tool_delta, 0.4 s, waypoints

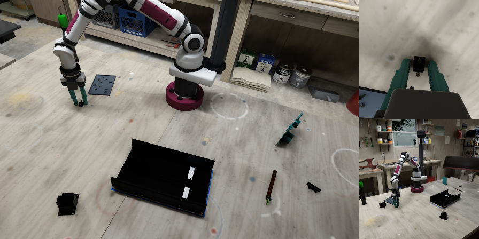R -361 658 704, 0 100 0, -99 0 -16, 27. Camera 1432, 6 72 69, 100 -8 0

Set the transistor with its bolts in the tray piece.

R500500500500500501482
